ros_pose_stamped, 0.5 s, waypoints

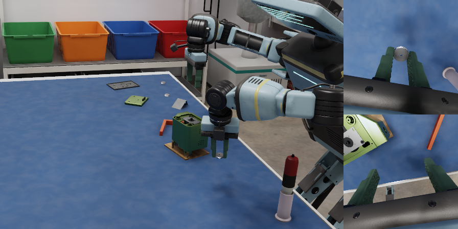R 473 -300 241, 0 0 -100, 1 -100 0, 76. L 545 137 150, -13 -13 -98, -87 48 5, 24. Base. Camera 1138 1349 807, -31 -88 -37, -95 31 5
right_pose: {position: {x: 0.4732, y: -0.3003, z: 0.2408}, orientation: {x: 1.000, y: 0.006, z: 0.000, w: 0.002}}
right_gripper: {position: 0.0764}
left_pose: {position: {x: 0.5446, y: 0.1368, z: 0.1495}, orientation: {x: 0.508, y: -0.857, z: 0.023, w: 0.089}}
left_gripper: {position: 0.0237}
base: {forward: 0.0000, left: 0.0000, turn_left: 0.000}

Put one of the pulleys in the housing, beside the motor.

right_pose: {position: {x: 0.4734, y: -0.3003, z: 0.2408}, orientation: {x: 1.000, y: 0.006, z: 0.001, w: 0.002}}
left_pose: {position: {x: 0.5451, y: 0.0217, z: 0.2048}, orientation: {x: 0.382, y: -0.913, z: 0.051, w: 0.130}}
left_gripper: {position: 0.0000}
base: {forward: 0.0001, left: -0.0002, turn_left: 0.000}
